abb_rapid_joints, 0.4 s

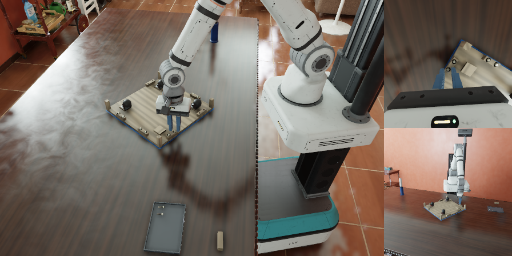R joints -5 35 115 1 30 -68, 538 43 45, 0 1 -100, 95 -31 0, 16. Torso joints 455. Base. Camera 612 829 776, -13 -72 -68, -99 17 0
MoveAbsJ [-5.0,35.2,114.8,0.7,29.9,-67.9], vmax, fine, tool0;
g_MoveTo 16.1;
Set_torso [455.0];
Set_base [0.0,0.0,0.0];

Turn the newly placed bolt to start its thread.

MoveAbsJ [-5.2,35.6,114.6,-0.3,29.8,-66.9], vmax, fine, tool0;
g_MoveTo 7.1;
